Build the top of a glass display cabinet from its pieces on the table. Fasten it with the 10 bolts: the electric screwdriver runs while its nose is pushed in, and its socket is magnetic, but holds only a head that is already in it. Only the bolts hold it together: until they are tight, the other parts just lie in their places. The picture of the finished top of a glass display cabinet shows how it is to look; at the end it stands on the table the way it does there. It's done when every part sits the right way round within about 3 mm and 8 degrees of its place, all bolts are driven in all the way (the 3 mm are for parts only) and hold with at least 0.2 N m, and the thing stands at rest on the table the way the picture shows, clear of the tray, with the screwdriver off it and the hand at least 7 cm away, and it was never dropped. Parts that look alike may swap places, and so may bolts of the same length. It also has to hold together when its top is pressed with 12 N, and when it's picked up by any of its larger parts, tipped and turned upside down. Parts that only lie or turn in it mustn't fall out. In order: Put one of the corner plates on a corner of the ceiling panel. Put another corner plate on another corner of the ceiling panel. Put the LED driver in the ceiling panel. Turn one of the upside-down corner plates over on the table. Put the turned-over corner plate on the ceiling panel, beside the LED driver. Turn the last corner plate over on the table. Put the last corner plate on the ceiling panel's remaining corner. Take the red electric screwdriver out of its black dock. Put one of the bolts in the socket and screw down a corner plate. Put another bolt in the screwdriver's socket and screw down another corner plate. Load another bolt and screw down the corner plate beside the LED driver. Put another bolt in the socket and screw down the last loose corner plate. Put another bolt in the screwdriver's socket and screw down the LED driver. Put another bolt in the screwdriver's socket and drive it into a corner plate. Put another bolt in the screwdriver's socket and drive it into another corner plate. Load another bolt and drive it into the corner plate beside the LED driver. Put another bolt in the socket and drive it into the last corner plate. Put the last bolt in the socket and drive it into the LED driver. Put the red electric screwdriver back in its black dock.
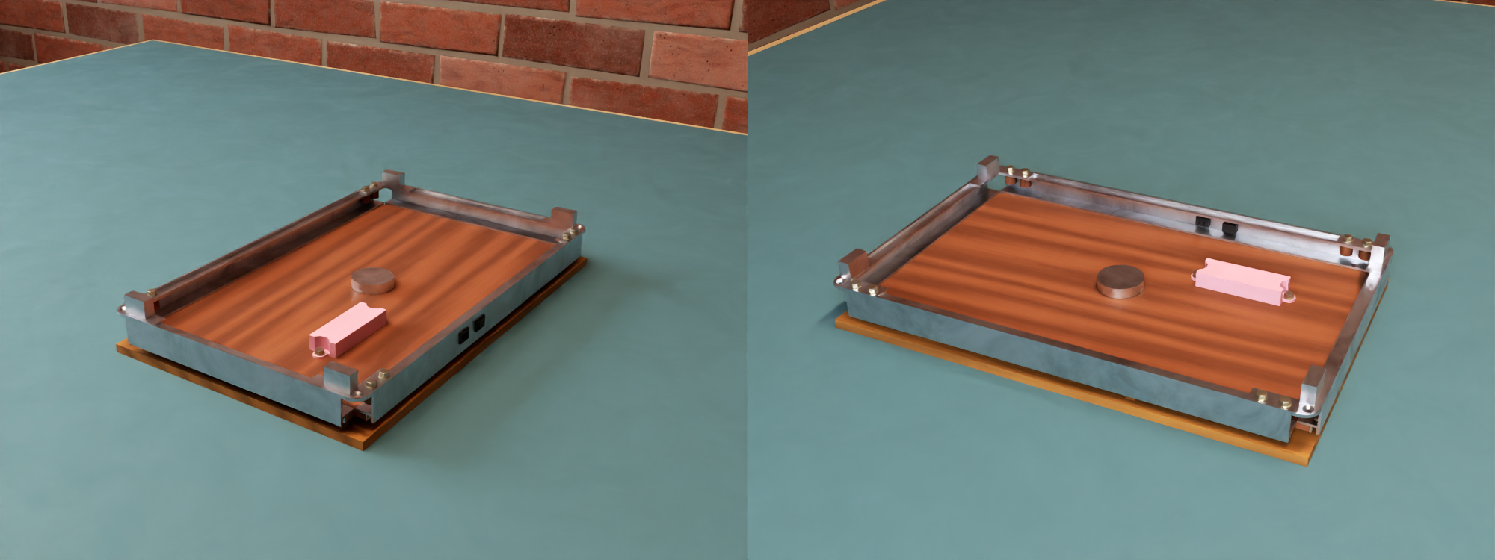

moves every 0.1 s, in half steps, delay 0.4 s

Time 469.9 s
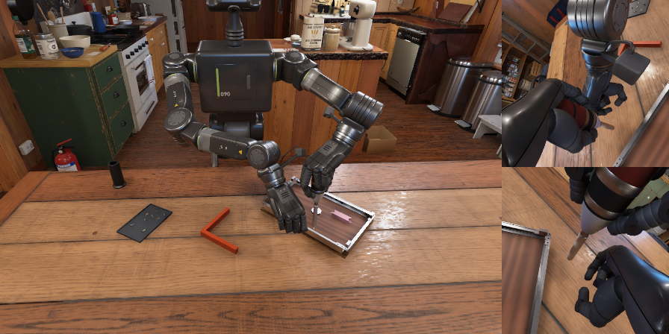C532 R531640398513599507542501409004t518533606i518561607m507543574r490541566l478539560e449591462 L544608398505600492590499545026t515475624i524435625m506434625r490456556l478458551e588585479

L527520491
L512524499500496500500
R498498504 L501518503
hold
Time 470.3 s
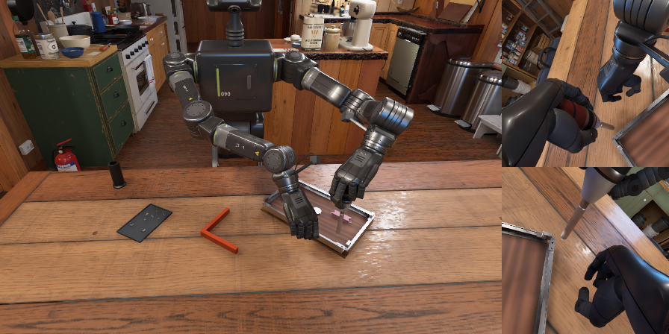C532 R536644396508600504542500409004t518533606i518561607m507543574r490541566l478539560e459588464 L559610391504600502577496563026t514475624i524435625m506434625r490456556l478458551e587582477

hold
hold
hold
L498496504m500511496
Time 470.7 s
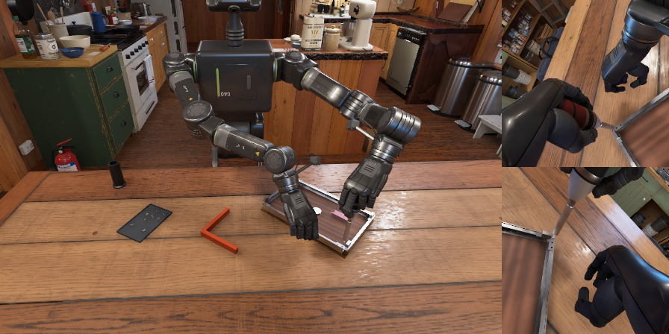C532 R536644396507600504541500409004t518533606i518561607m507543574r490541566l478539560e460588464 L563615390503600503574496567026t514475624i524435625m506434625r490456556l478458551e587583477

hold
hold
hold
hold
R496496503
hold
Li498511497
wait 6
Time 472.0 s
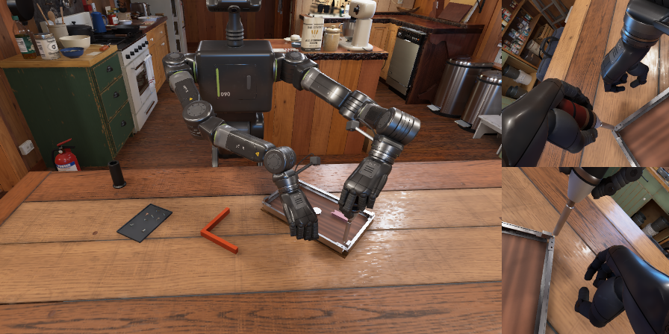C532 R536644396507600504541500409004t518533606i518561607m507543574r490541566l478539560e459588464 L563615390503600503574496567026t515475624i523435625m506434625r490456556l478458551e587583478

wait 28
L496496503
L494502504
L493508505
L496512505
L498510504
L499504502
hold
L496496503
hold
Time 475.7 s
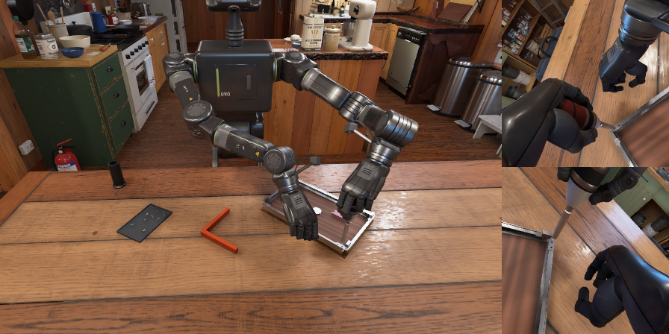C532 R536644396507600504541500409004t518533606i518561607m507543574r490541566l478539560e459588464 L562617390503600503574495567026t515475624i523435625m506434625r490456556l478458551e587585478

hold
hold
L498496504
L498498504
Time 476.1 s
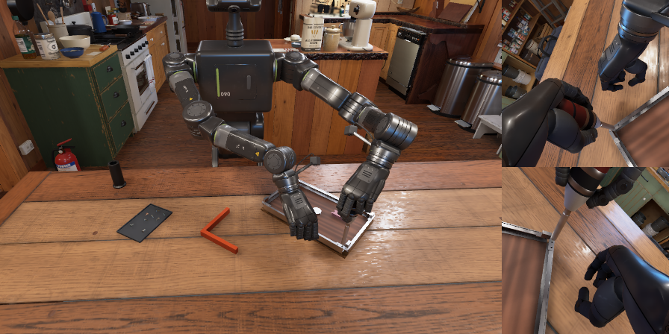C532 R536644396507600504541500409004t518533606i518561607m507543574r490541566l478539560e459588464 L562618390503600503574496567026t515475624i523435625m506434625r490456556l478458551e587585478

L498500504
L499502502
L497502501
L496502503
L496500503
L498498504
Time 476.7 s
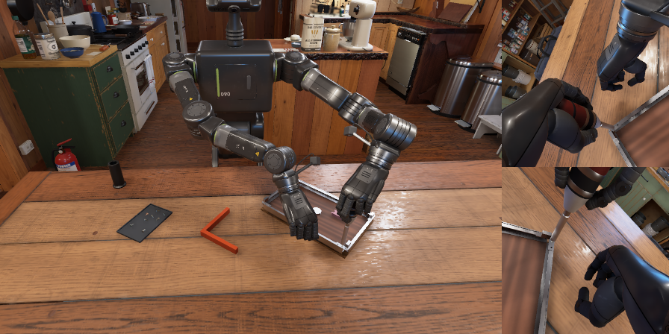C532 R536644396507600504541500409004t518533606i518561607m507543574r490541566l478539560e459588464 L562619390503600503574496567026t515475624i523435625m506434625r490456556l478458551e587586478

L499498502
L498500504
hold
hold
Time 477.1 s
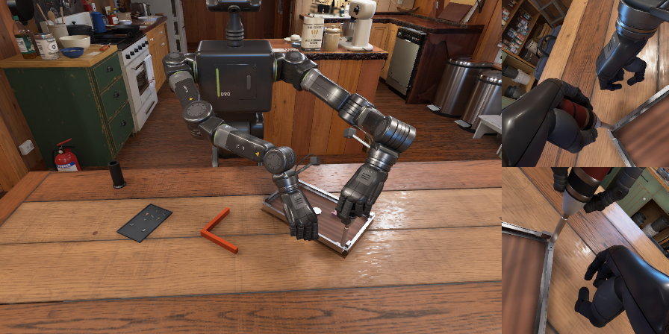C532 R536644396507600504541500409004t518533606i518561607m507543574r490541566l478539560e459588464 L562620390503600503574496567026t514475624i523435625m506434625r490456556l478458551e587586478

hold
hold
Le483518494
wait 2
L499498502
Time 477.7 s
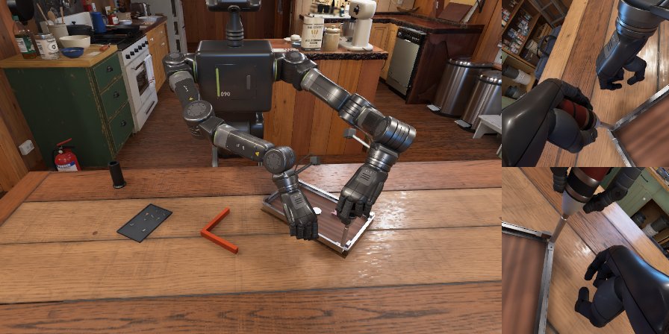C532 R536644396507600504541500409004t518533606i518561607m507543574r490541566l478539560e460588464 L562621390503600503574496567026t514475624i523435625m506434625r490456556l478458551e587586478

hold
hold
L496496503
hold
